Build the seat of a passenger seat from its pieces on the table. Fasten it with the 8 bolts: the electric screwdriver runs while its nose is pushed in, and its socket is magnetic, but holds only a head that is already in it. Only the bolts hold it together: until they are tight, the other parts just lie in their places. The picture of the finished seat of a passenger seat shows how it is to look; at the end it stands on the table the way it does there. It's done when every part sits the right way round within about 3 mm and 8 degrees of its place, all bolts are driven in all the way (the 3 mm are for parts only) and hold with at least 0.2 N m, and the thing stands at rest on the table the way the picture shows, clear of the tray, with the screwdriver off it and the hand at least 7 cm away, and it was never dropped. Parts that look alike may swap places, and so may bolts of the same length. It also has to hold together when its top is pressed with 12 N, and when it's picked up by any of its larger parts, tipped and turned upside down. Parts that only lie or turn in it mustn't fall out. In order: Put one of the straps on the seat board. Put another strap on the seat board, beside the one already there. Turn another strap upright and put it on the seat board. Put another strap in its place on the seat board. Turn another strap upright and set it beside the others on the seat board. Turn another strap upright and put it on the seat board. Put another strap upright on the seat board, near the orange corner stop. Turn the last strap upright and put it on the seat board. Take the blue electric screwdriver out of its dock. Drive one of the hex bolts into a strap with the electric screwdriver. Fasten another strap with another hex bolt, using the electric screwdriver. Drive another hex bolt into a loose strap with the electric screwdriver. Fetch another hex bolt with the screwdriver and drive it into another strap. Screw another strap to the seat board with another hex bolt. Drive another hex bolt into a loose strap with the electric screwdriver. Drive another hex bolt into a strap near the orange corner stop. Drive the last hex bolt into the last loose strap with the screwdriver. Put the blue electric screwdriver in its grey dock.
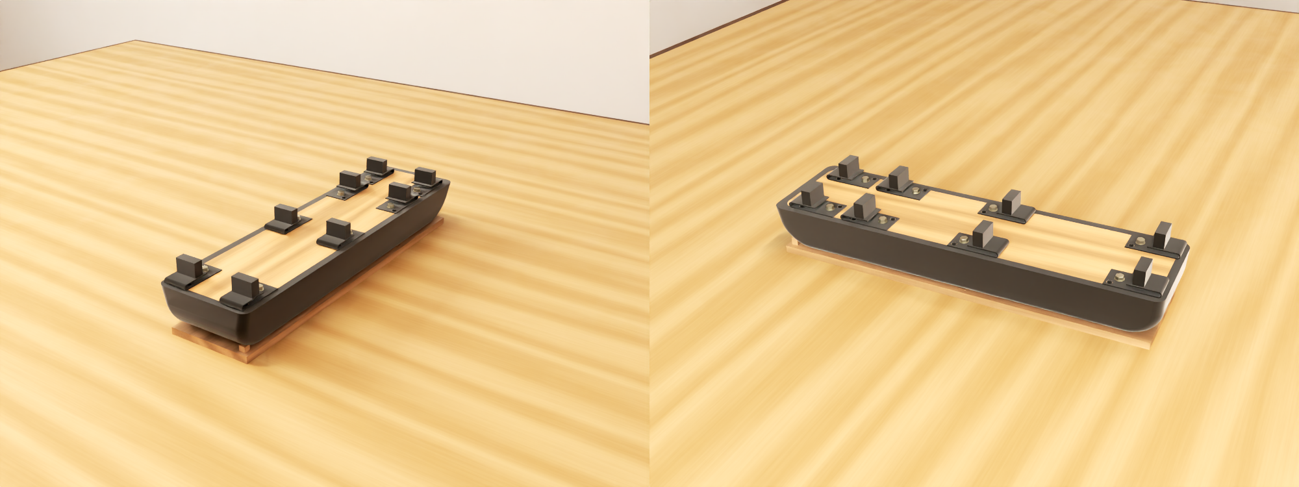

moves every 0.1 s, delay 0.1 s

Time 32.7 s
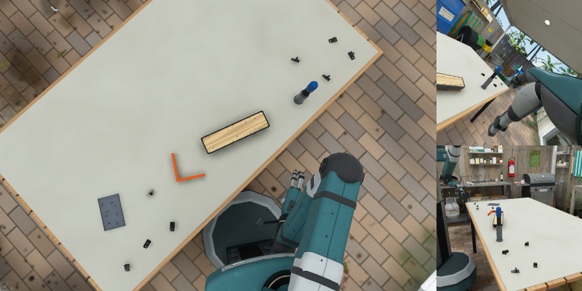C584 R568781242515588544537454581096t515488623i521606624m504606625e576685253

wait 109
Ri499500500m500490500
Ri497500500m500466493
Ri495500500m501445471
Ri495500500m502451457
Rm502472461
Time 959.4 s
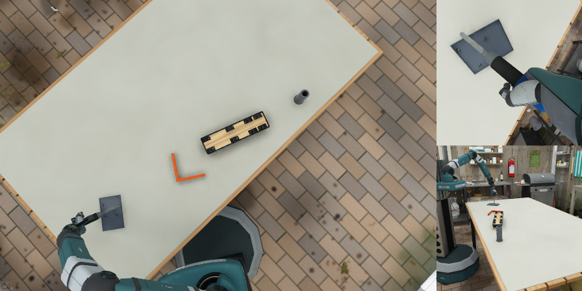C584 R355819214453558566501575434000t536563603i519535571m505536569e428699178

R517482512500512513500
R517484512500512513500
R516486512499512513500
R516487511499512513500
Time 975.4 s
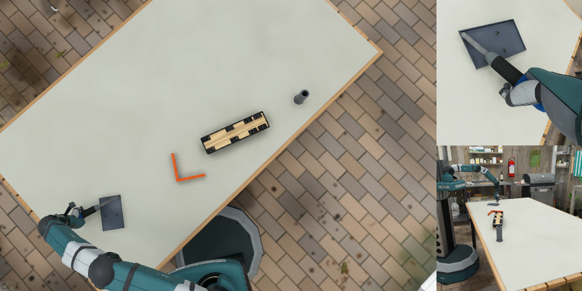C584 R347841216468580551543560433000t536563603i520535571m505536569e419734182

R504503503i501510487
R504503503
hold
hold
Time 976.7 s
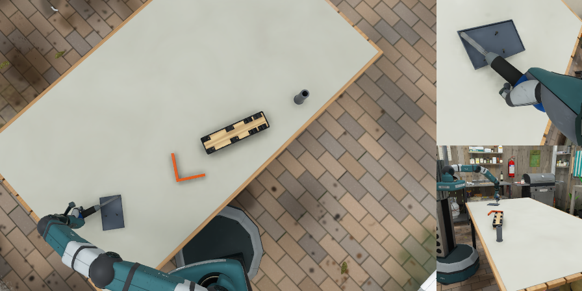C584 R346840216468580551542560432000t536563603i519535571m505536569e419734182

R497490495501500503500
R495485491501500505500
R493482489502501507500
R494484490502502506500
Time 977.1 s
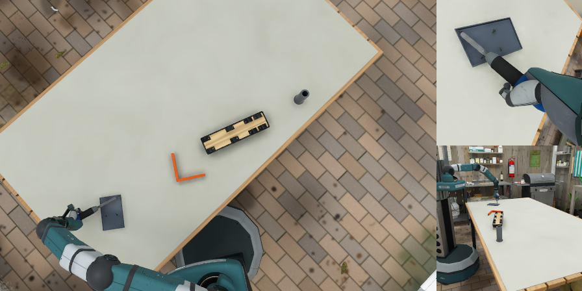C584 R344837214464577552540563433000t536563603i520535571m505536569e419729180

R496487492501502504500
R497492495500502502500
hold
R500499500500500500500
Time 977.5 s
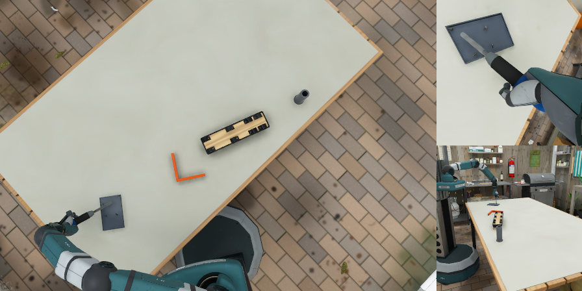C584 R342831211460573555533567434000t536563603i520535571m505536569e419722178

R501499500
hold
hold
hold
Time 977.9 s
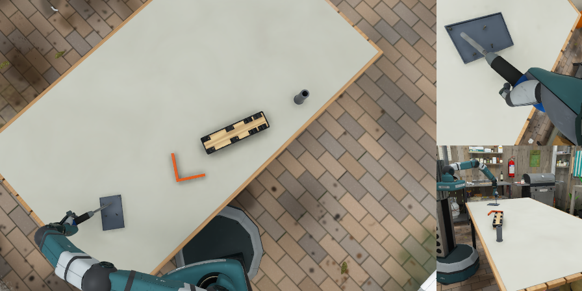C584 R342831210460573555532568434000t536563603i520535571m505536569e419721178

hold
hold
hold
hold
hold
hold
hold
hold
hold
hold
hold
Ri501510486
hold
hold
hold
hold
hold
hold
Ri502510486
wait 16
R502497500500501500500
R504494500500502502500
R507490500501504505500
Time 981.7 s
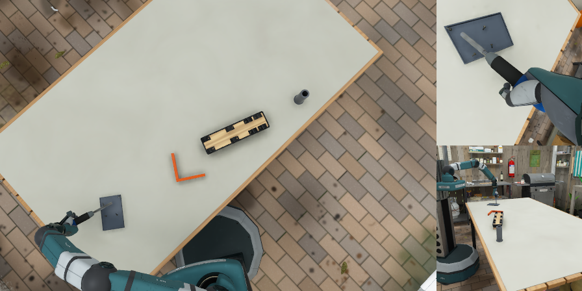C584 R342831211459573555531568434000t536563603i520535571m505536569e419721178

R511485500501507508500
R514480500501509510500
R516477500501510512500
R516476501501511513500
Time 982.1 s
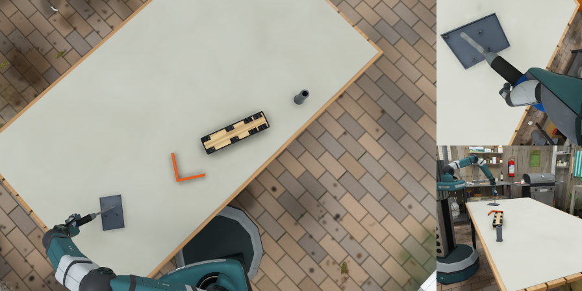C584 R347824211456566561514572433000t536563603i520535571m505536569e423709178

R516477502501511514500
R516480501500510514500
R515482500500510513500
R515484500499510514500
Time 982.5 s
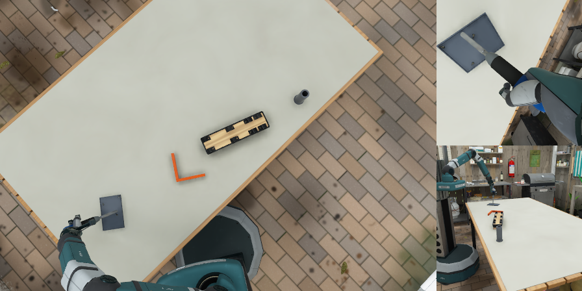C584 R353815212453555569487573433000t536563603i520535571m505536569e430695177

R516486500499510514500
R516486500499509514500
R515486501498509515500
R516487501498509515500
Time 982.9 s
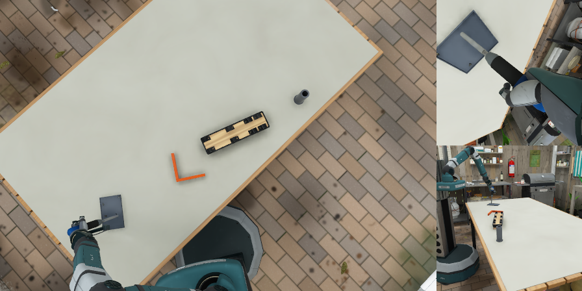C584 R360808212453546575462567436000t536563603i520535571m505536569e435688176

R517488501498509515500
R516489501498508515500
R516492501497508515500
R516494501497508515500
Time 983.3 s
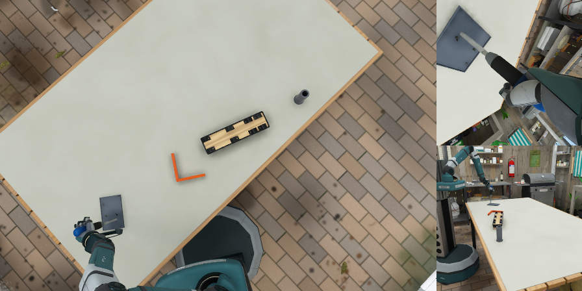C584 R367803213453538580440553440000t536563603i520535571m506536569e438684176

R516496501497507516500
R515497501497506515500
R514498501498505513500
R510497501498504510500
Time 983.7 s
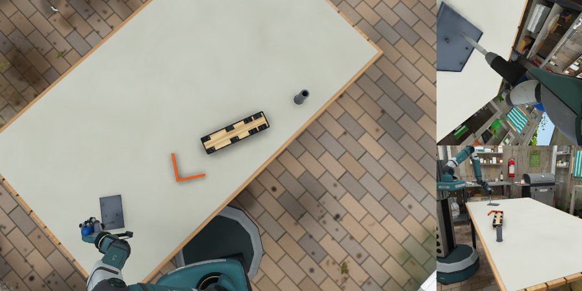C584 R373801213454531583424534445000t536563603i520535571m506536569e438685178

R506498501498503507500
R503499500499501504500i501510487
hold
hold
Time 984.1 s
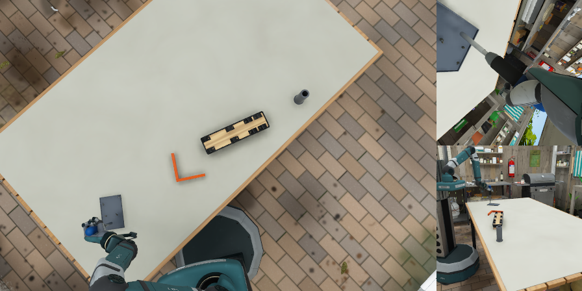C584 R375801214454528584419526447000t536563603i519535571m505536569e436688180

Ri502510487
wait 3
R501499499499500500500
hold
hold
R500499500
